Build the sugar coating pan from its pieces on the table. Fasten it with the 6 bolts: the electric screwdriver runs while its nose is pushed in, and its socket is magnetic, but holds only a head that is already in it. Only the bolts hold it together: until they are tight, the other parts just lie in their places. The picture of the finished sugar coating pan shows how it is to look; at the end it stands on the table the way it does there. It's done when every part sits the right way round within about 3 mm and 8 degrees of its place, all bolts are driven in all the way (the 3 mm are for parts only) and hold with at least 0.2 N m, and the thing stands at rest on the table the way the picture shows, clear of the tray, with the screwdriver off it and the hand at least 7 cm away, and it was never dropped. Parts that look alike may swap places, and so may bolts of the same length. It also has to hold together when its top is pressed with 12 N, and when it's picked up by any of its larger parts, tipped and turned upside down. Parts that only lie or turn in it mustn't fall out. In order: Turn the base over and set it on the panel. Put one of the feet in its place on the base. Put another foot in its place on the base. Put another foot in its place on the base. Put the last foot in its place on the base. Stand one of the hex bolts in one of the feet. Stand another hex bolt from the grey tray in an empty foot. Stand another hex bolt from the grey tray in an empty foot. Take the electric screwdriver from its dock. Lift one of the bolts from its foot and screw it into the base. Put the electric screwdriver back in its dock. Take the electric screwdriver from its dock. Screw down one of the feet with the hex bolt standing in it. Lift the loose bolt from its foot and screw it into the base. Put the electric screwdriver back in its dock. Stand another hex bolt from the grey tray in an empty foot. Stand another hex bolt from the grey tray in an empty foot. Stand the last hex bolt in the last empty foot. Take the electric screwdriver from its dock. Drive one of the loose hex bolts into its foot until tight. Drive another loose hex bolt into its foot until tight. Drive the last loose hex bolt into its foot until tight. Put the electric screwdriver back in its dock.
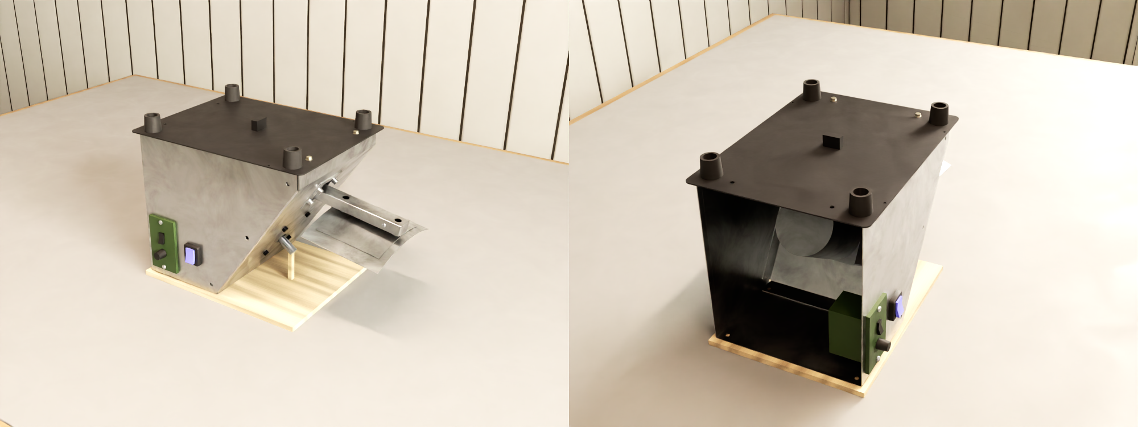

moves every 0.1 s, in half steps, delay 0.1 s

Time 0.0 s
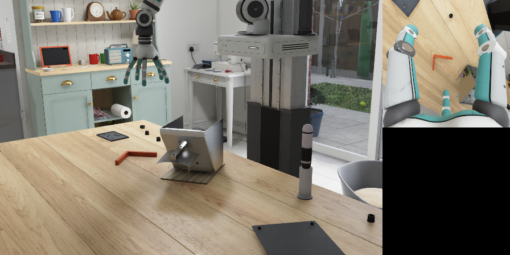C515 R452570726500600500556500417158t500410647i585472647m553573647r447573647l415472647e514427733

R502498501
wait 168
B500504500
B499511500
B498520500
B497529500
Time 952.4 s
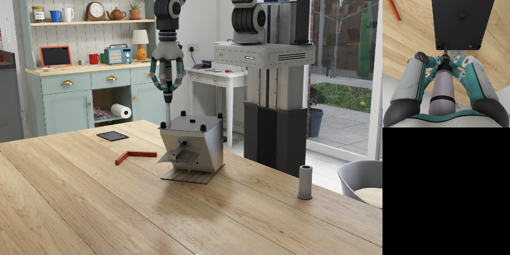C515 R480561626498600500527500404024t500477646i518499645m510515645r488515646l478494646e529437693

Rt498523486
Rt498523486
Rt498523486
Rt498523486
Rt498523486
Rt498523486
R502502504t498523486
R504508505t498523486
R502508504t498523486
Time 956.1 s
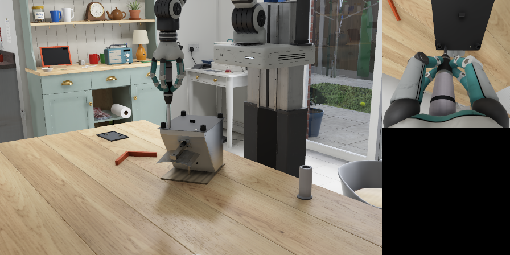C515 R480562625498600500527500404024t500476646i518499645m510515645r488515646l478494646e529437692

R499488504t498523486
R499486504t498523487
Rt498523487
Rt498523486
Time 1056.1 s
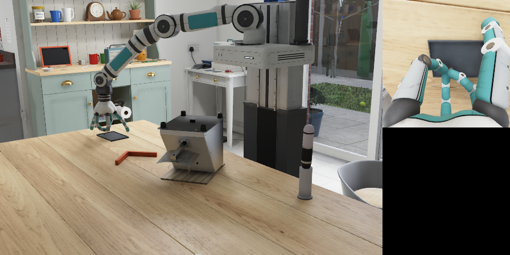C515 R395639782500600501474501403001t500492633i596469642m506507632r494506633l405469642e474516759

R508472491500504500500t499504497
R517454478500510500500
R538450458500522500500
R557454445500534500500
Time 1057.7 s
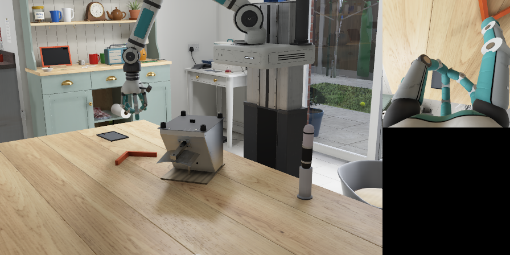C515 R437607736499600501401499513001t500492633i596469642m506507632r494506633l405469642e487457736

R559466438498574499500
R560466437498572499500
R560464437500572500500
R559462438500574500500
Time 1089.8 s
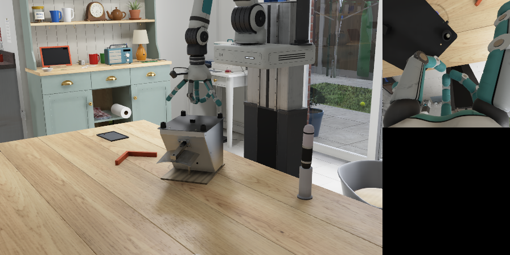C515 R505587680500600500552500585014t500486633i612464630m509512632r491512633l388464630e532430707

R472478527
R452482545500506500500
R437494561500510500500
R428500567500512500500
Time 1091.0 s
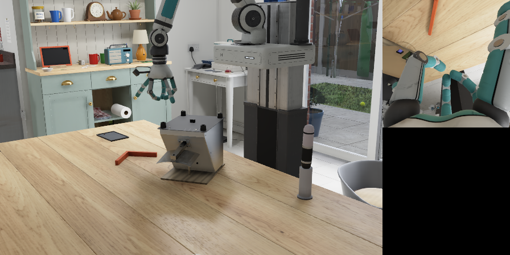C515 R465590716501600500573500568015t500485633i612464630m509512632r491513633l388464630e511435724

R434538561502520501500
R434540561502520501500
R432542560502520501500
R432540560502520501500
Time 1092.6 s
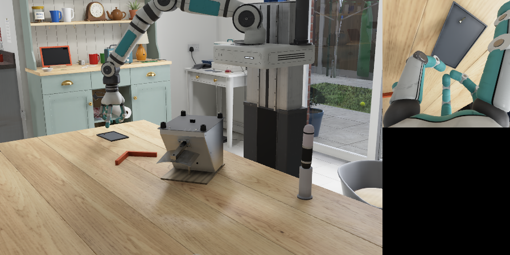C515 R405627769501600500598499520015t500485633i612464630m509512632r491513633l388464630e475488753

R442532553501510503500
R454530543502508501500
R471528529
R485522514501502503500
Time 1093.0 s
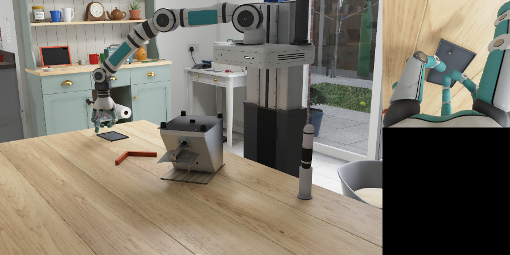C515 R394634780501600500599499513015t500485633i612464630m509512632r491513633l388464630e473509758

R493510507
R498502503
R500500500
hold
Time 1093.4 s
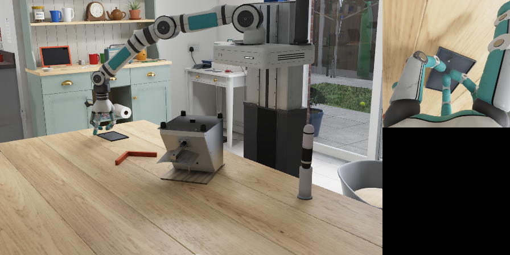C515 R392637781500600500599500512015t500485633i612464630m509512632r491513633l388464630e474517759

hold
hold
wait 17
R502500501
R500512507500496500500
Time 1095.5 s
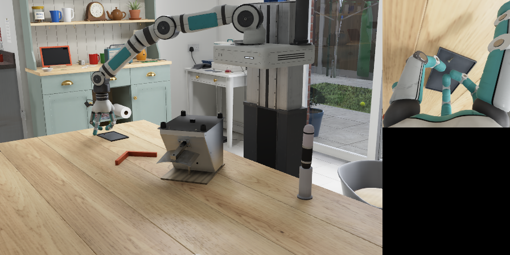C515 R392637781500600500599500512015t500485633i612464630m509512632r491513633l388464630e474517758

R498522513500492500500
R497522512500492500500
R497516508
R501512503
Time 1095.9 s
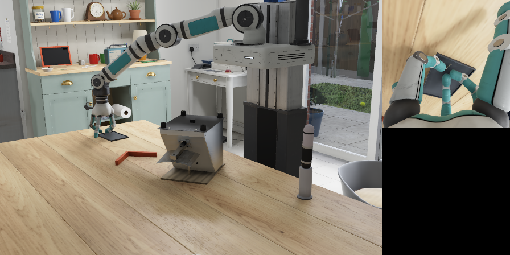C515 R391642783500600500599500517015t500485633i612464630m509512632r491513633l388464630e475526759

R502508501
R501508498
R503506499
R503504499
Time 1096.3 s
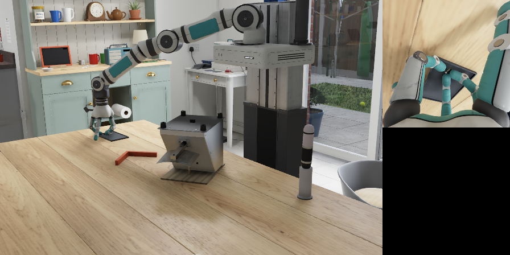C515 R391644784500600500599500517014t500485633i612464630m509512632r491513633l388464630e477532759

Rt500499500r499500500
Rm501501500
hold
Rt500498501m501501501r499501501
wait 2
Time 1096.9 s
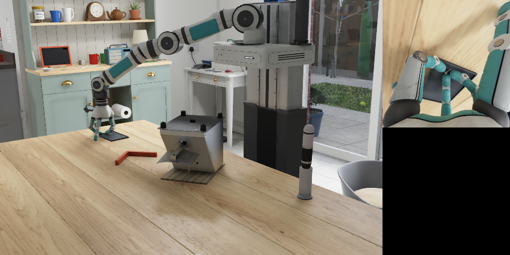C515 R391644784500600500599500517015t500484632i612464630m509513632r491513632l388464630e477534759

Rm501501501
Rr499501501
hold
hold
R504498498
R507496497t500498502m501501502
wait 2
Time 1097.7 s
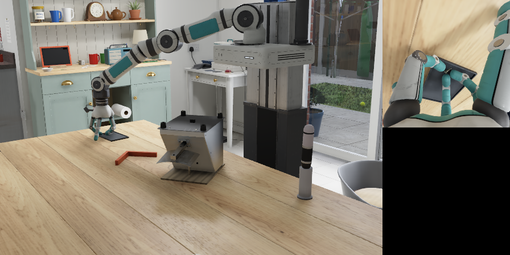C515 R391644784500600500599500517017t500483633i612464630m510513633r490513633l388464630e477532759

hold
R503500499m500501500
R503502499t500500501
Rt500501500
hold
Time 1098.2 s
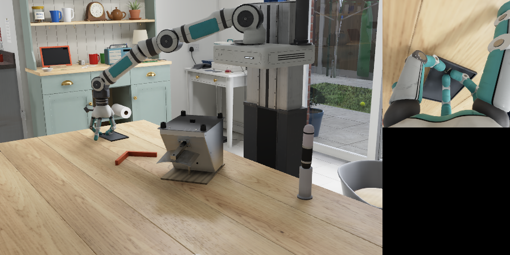C515 R391644784500600500599500517017t500484633i612464630m510514633r490513633l388464630e477532759

Rr501500500
hold
Rm500499500r501499500
Rt500499500
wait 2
Rt500502500m499498500r501498500l499499499
Rt500505500m497496500r503496500
hold
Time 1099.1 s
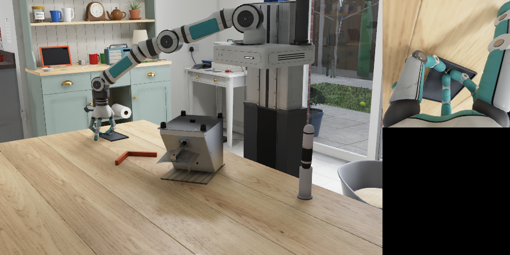C515 R391644784500600500599500517015t500484632i612464630m509512632r491512632l388464630e477532759

Rt500505500m497496500r503496500
Rt500504500m497496500r503496500
Rt500504500
Rt500499500m496496500r501500500
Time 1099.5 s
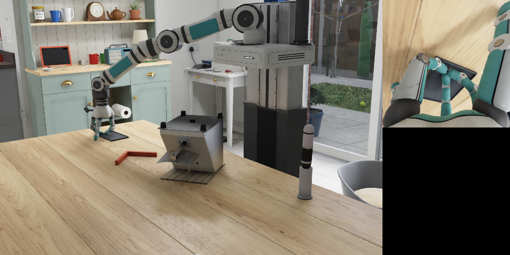C515 R391644784500600500599500517004t500490632i612464630m507508633r494507633l387463629e477532759

Rt500501499m498500499r502500499
Rt500503497i496501503m498498497r503499497l502501502
Ri494502505m499500498r502498498l505502505
Rt500503498i494502505m499499499r501498499l507503506
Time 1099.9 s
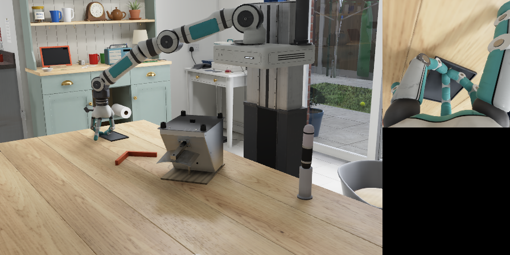C515 R391644784500600500599500517001t500491632i610464631m506507632r495507632l388463630e477532759

Ri494502504l507502506
R503494499t500502499i494502504m498498499l505502504
R503488499i495502504l505502504
R503482499l503501502
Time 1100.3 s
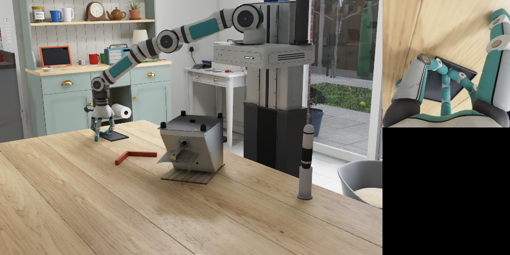C515 R391644784500600500599500517001t500491632i604466636m506507632r495506632l395466636e477532759

R504480498i497501503m499498498r500499499l503501502
R503478499i495501503l502501502
R503478499i494502503l503501502
R503484499r500499500
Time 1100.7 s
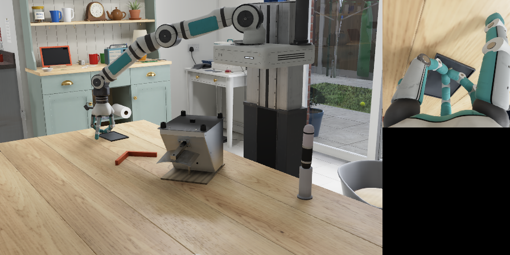C515 R391641784500600500599500517001t500491632i600468639m506507632r495506632l398467639e475525759

R503492499l500499500
Rl501500500
hold
Rl499500499
Rt500503498l502501501
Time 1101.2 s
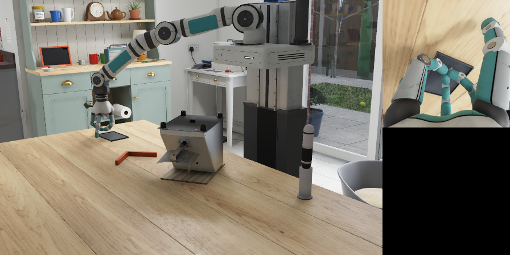C515 R391639784500600500599500517001t500491632i595469641m506507632r494506632l402468640e475523759

Rm499497498l503501502
hold
hold
hold
Rr499499500
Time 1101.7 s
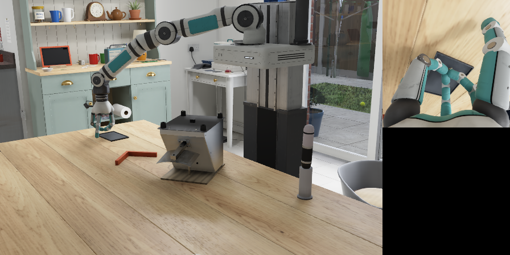C515 R391639784500600500599500517001t500491632i595469641m506507632r494506632l404469642e475523759

hold
hold
hold
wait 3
Rm500497498
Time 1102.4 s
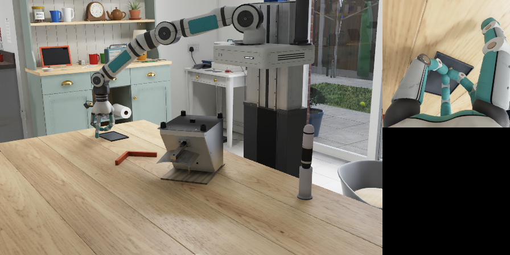C515 R391639784500600500599500517001t500491632i595469641m506507632r494505632l404469642e475523759

hold
Rr500500501
Rm499497498r503499499
Rr503500499
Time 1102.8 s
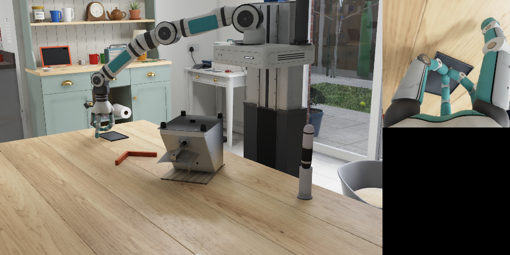C515 R391639784500600500599500517001t500491632i595469641m506507632r494505632l404469642e475523759

hold
R505488496500498500500
R511468488500496500500
R520452475500490500500
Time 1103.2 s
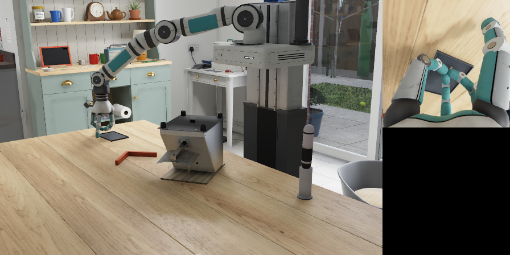C515 R392637783500600500598500518001t500491632i595469641m507507632r495506632l404469642e474518759

R534452453500480500500r501499499
R548458436500470500500
R554458428500462500500
R556456425500458500500
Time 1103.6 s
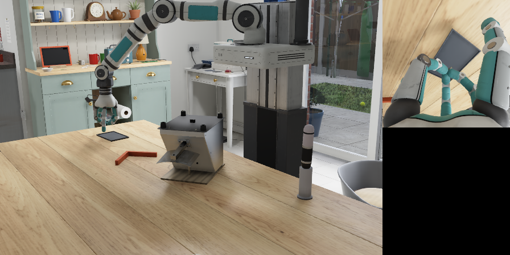C515 R401627770500600500592500538001t500491632i595469641m507507632r495506632l404469642e474495754

R555456423500454500500
R553458425498450499500
R554460428499446497500
R554460428499444497500
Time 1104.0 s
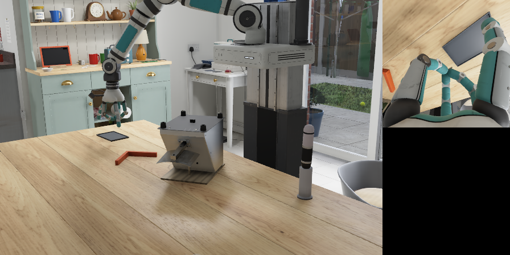C515 R411620756499600500575500566001t500491632i595469641m507507632r495506632l404469642e476481748

R553458425498442499500
R553458422500438500500
R553456422500436500500m498498498
R552456424498434499500r500498499
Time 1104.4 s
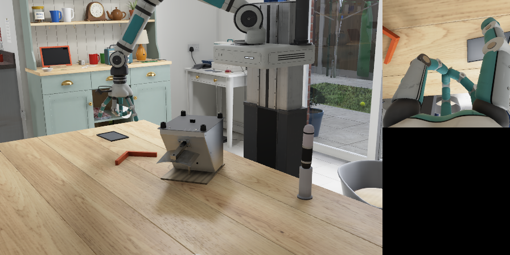C515 R422611739499600501538500592001t500491632i595469641m507507632r495506632l404469642e481467739

R552458427498434499500
R552460427499432497500
R551460426499430497500
R552460424498428499500
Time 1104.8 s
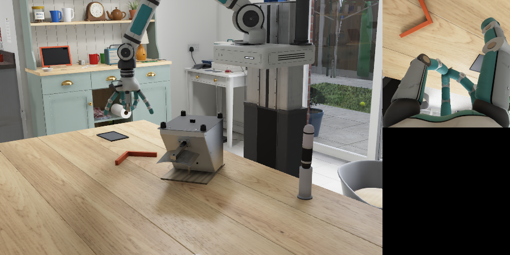C515 R433602723500600500488500599001t500491632i595469641m506507632r494505632l404469642e488456730

R555458426500428500500
R554458428500428500500
R551460428498428499500
R552462427498428499500
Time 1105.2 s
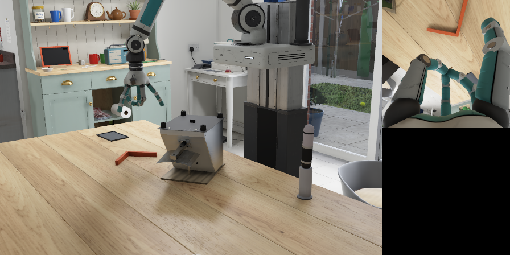C515 R444593707500600500438499579001t500492632i595469641m506507632r494505632l404469642e498447721

R553464425498428499500
R555468423498428499500
R557474423498428499500
R559478421501428498500
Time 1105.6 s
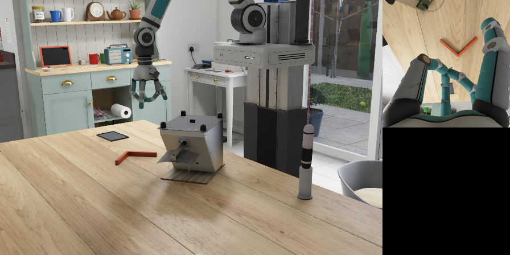C515 R456586690500600500406500535001t500492632i595469641m506507632r494505632l404469642e508440714

R559484421501428498500
R559490421498430499500
R559494421498432499500
R557494420498434499500
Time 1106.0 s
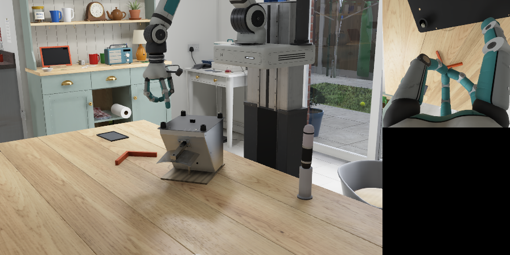C515 R469584673500600501402500482001t500492632i595469641m506507632r494505632l404469642e516437706

R554496421498436499500
R554500421498438499500
R556498422498440499500r501499498
R556496422498442499500
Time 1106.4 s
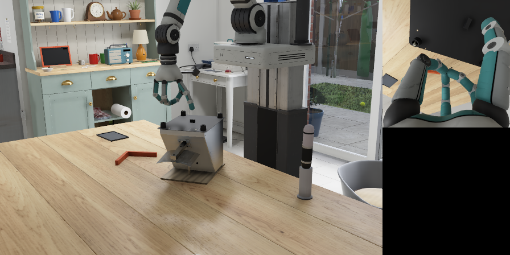C515 R480583655500600501422501438001t500492632i595469641m506507632r494505632l404469642e521438698

R557496423498444499500
R556498422498448499500m498498498
R557498423498452499500
R560498422498456499500
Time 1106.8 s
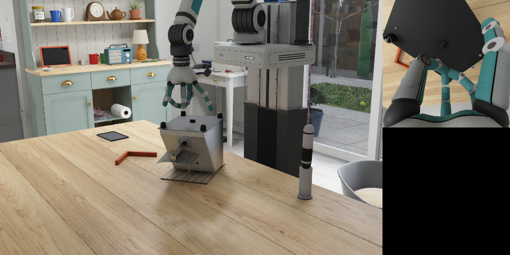C515 R493583637500600501453501412001t500492632i595469641m506507632r494506632l404469642e527440690

R557498420498460499500
R551498426500464500500
R538502444500474500500
R524506465498484499500r501498499
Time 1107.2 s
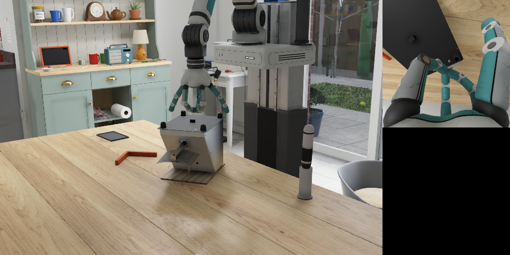C515 R505583619500600502482502402001t500492632i595469641m506507632r494506632l404469642e533444680

R511504483
R505502493
hold
R502500501
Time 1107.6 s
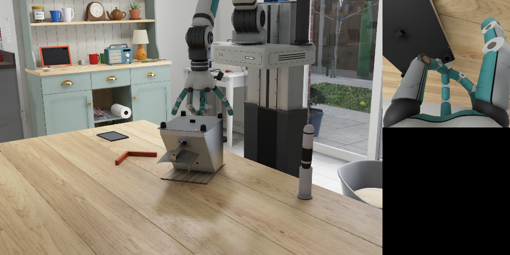C515 R506585616500600501485501401001t500492632i595469641m506507632r494505632l404469642e534446678

hold
hold
hold
hold
hold
Rr501499499
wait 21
R501498503501500503500
R501498503502500508500
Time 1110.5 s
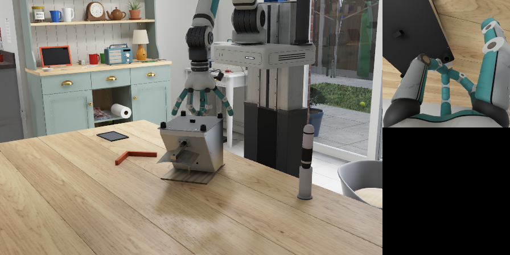C515 R506585616500600501485501401001t500492632i595469641m506507632r494506632l404469642e534446678

R502500504502502516500
R504502505501504527500m499497497
R505502506501506534500
R507502505501506542500
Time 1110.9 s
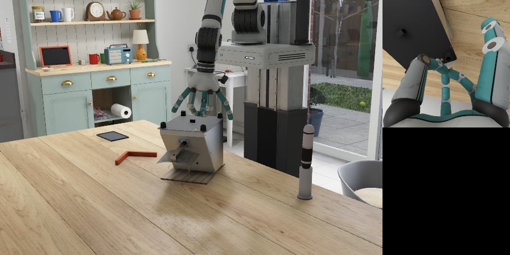C515 R506585616485599502483499401001t500492632i595469641m506507632r494505632l404469642e537445677

R505504506500506546500m499497498
R505504506502506547500
R504504505502508547500
R505504503499506548500
